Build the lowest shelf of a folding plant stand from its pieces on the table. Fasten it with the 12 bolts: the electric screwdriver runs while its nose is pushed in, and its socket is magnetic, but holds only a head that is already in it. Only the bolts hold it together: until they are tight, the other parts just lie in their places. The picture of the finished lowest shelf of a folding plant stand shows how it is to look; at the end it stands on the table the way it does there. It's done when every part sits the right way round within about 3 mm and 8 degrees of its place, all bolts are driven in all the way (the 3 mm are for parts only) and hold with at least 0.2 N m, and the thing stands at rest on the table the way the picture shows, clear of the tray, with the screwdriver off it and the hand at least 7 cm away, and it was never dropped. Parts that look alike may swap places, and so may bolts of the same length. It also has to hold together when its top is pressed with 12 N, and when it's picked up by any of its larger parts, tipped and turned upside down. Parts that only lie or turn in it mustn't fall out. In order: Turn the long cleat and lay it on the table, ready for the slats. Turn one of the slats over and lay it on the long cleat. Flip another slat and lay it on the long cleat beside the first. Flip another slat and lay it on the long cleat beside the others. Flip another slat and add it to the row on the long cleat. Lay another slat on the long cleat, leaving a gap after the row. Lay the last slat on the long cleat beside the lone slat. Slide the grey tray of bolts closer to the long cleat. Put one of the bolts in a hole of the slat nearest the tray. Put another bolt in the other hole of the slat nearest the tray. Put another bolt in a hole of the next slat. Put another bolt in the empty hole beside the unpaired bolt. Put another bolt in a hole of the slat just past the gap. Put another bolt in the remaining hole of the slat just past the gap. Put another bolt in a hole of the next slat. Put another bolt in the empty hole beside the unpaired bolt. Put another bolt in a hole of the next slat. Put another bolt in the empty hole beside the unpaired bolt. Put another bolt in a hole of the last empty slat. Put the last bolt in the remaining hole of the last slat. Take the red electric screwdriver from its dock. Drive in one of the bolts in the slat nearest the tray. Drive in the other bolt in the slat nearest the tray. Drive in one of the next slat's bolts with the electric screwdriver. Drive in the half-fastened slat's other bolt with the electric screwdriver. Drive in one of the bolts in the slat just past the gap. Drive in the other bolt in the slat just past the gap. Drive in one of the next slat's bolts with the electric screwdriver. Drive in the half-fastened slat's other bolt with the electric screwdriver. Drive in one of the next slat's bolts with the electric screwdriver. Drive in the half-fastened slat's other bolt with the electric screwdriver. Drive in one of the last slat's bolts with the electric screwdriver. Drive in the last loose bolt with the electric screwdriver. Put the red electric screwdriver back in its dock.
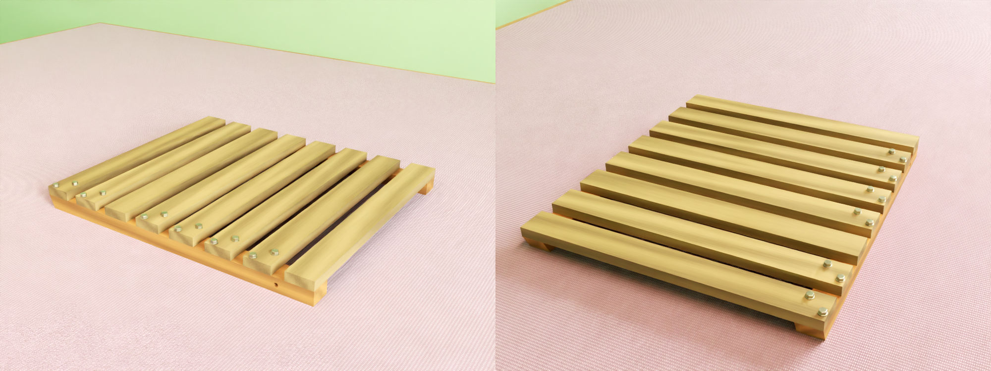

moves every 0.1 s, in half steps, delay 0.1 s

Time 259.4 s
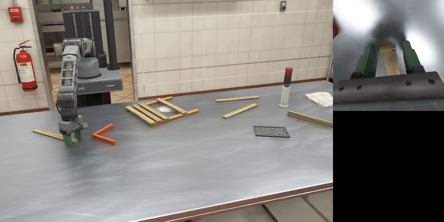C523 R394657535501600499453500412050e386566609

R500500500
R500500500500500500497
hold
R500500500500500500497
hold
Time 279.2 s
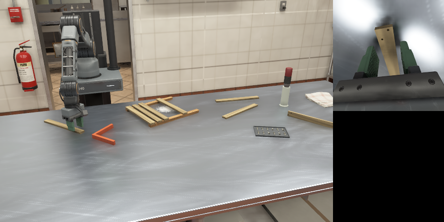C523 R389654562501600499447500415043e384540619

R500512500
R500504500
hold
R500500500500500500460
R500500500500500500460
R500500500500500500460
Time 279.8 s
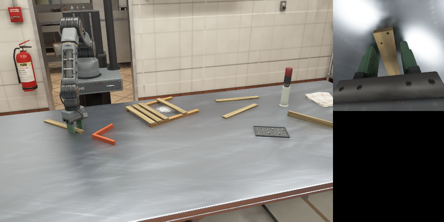C523 R389656563501600499447500415043e384542618

hold
R500498500500500500467
hold
hold
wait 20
R500496500
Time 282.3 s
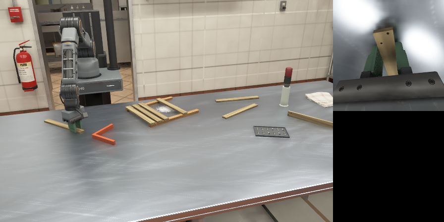C523 R389656563501600499447500415026e384542618

R500482500
R503464500500498500500
R511442501500492500500
R528438507500480500500
R553458517500464500500
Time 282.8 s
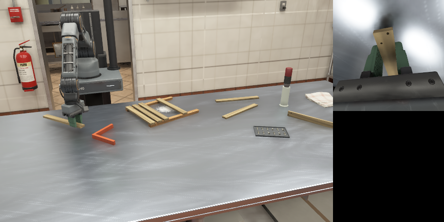C523 R391647563501600498451499413026e384537621

R575482526501450502500
R583494527501444502500
R582494528502442499500
R579494530502444499500
R577494534500444500500
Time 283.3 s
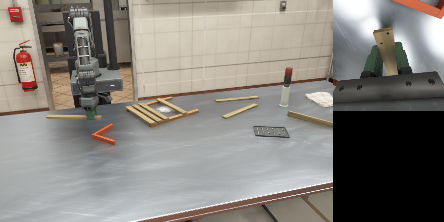C523 R411643570501600499497499400026e393532626

R576496537500444500500
R572496538500444500500
R572498541502444499500
R571500544502444499500
R569500548500444500500
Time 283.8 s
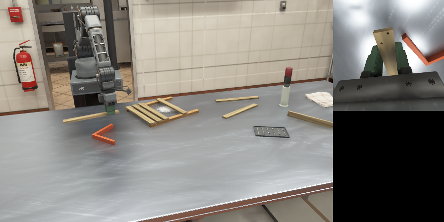C523 R431642580501600500548500412026e404530632

R566500550500444500500
R561498549500446500500
R557498552502444499500
R557498555502444499500
R555498559500444500500
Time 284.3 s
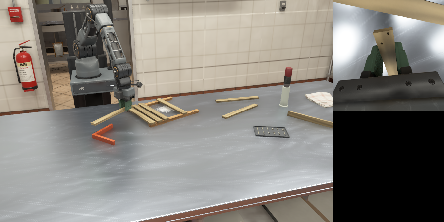C523 R448642594500600500586500448026e412529638

R552500561500444500500
R549500561500444500500
R550498562502444499500
R550496565502444499500
R544496567500444500500
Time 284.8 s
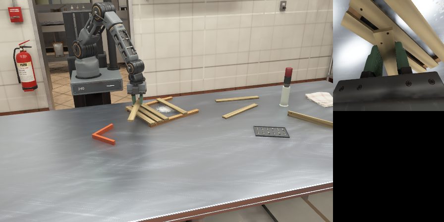C523 R462641611500600500600500499026e420527647

R540496568500446500500
R538496569500446500500
R537502565502448499500
R531518554502454499500
R523534540500466500500
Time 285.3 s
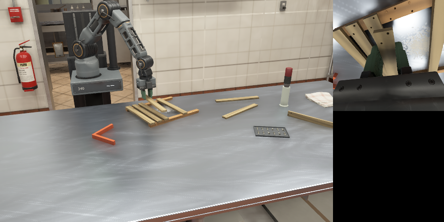C523 R472641629500600500588500548026e425526656

R510538520500484500500
R502530506
R499516498
hold
hold
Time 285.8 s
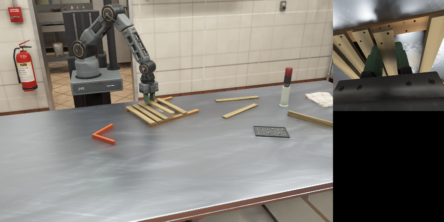C523 R474649633500600500582500557026e430530657

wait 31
R500506500
R500516503502500503500
R500520503504500505500
R501516502
R502510499
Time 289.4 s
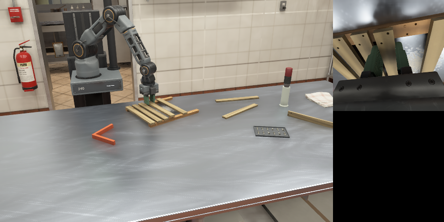C523 R474651633498600501582501557026e432532656

R500510500
R500508500503500500500
hold
hold
R498504501501502502500
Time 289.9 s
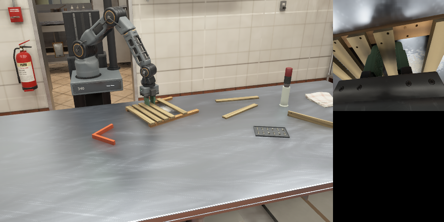C523 R474653633499600501582500557026e433534655

R497504500501504502500
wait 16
R497504500501504502514
R497504500501504502503
hold
R500502500
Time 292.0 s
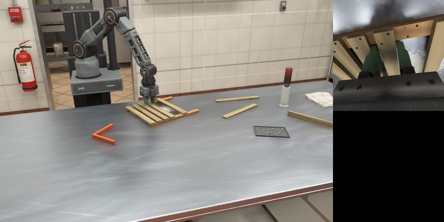C523 R474653633499600502583500556036e433534655

hold
hold
hold
hold
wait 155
R495496506
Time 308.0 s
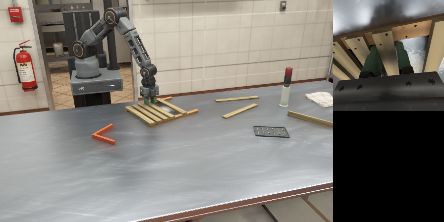C523 R474654633498600502583501555030e433534655

R488490517
R484478522
R484460522
R484438512500508500500
R483420498500524500500
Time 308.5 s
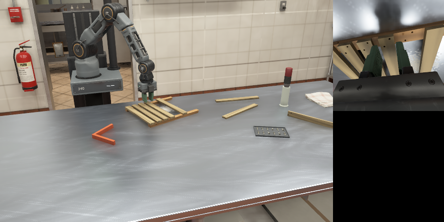C523 R471647637498600502584500555029e430529658

R482414483500538500500
R485418474500548500500
R488422471500552500500
R485422471500554500500
R484420472500554500500
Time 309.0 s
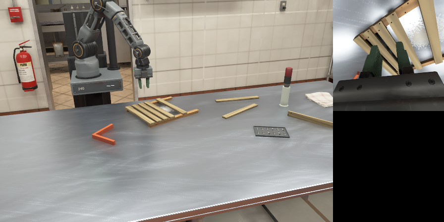C523 R467625632500600502598500518029e416517662

R485422471498554501500
R487426473498552501500
R485430477500548500500
R485442481500538500500
R489460486498528501500
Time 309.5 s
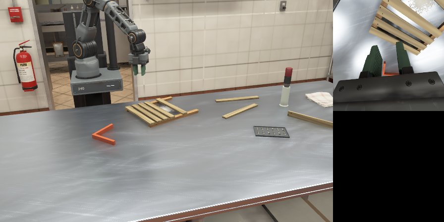C523 R463605625502600502596499471029e405510666

R496478491498516501500
R498492497500506500500
hold
hold
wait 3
R499500498 B499500497
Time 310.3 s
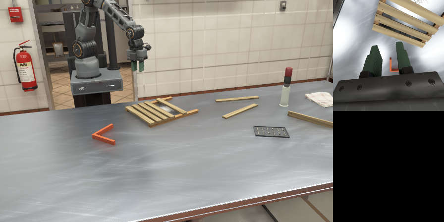C523 R462601624501600502592499461029e402509667

R496500495500502500500 B496500492
R491500489500504500500 B492500485
R486498485500504500500 B489500478
R482498483500506500500 B486500471
R481500485500506500500 B483501464
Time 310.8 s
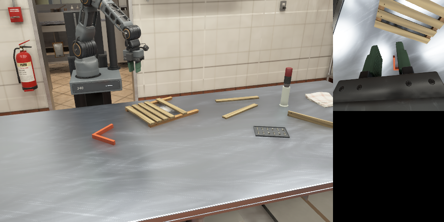C523 R457601621501600502590499455029e400509668

R481500485500506500500 B479501459
R481500485500506500500 B476501454
R483500488 B474501449
R481500489500504500500 B471501442
R481500489500506500500 B469502438
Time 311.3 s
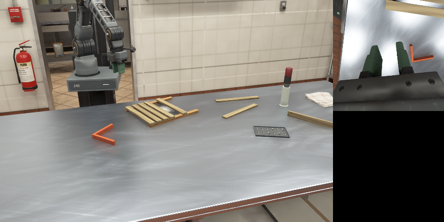C523 R435601617502600501578499437029e391509675

R481498492498506501500 B466502432
R481500492500504500500 B464502429
R485500497500504500500 B463503426
R486500495500504500500 B461503421
R486500495500504500500 B460503420
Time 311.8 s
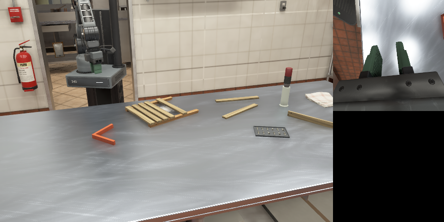C523 R404601621502600501555499417029e380509690

R490500500 B459503419
R493500500 B458503416
R492500499500502500500 B457504415
R493500500 B458504415
B458504416
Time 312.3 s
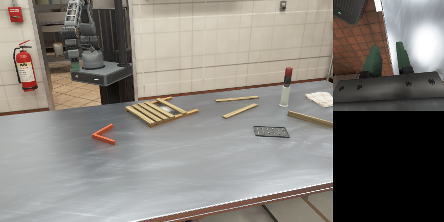C523 R374601638502600500525499403029e374509711

R502500499 B458504418
R504500499 B459504419
R506500498 B460504420
R506500498500498500500 B461503424
R509500496 B462503427
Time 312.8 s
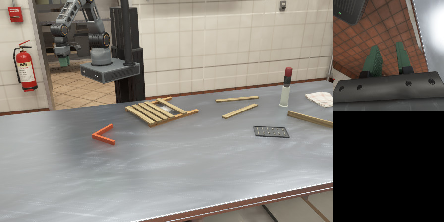C523 R352601663502600499493500400029e375509733

R511500494498496501500 B464503430
R510500493 B467503432
R511500491500496500500 B469503438
R513500490 B471502444
R516500488500496500500 B474502450
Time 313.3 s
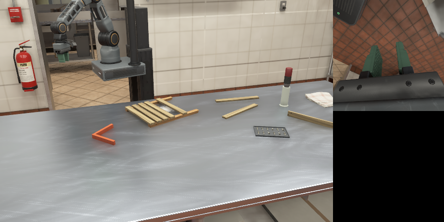C523 R343601688502600498470499405029e382509750

R517500487500494500500 B477502455
R515500486 B480502460
R516500485500496500500 B483501468
R517500482500494500500 B486501473
R517500482500494500500 B489501479
